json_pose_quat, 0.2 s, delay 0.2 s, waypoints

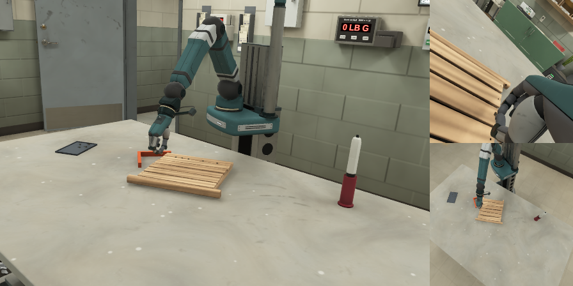R 525 383 62, -1 3 -100, 82 58 1, 0, tips 18 40 106, 19 53 108, 7 44 70. Base. Camera 905 1599 501, -42 -86 -29, -90 42 6
{"arm": {"position": [0.525, 0.383, 0.062], "rotation": [0.013, -0.459, -0.888, -0.013], "gripper": 0.000, "thumb": [0.018, 0.040, 0.106], "index": [0.019, 0.053, 0.108], "middle": [0.007, 0.044, 0.070]}, "base": [0.000, 0.000, 0.000]}

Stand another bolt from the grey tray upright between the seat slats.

{"arm": {"position": [0.479, 0.417, 0.064], "rotation": [0.017, -0.424, -0.906, -0.012], "thumb": [0.018, 0.041, 0.106], "index": [0.019, 0.052, 0.106], "middle": [0.007, 0.044, 0.068]}, "base": [0.000, 0.000, 0.001]}
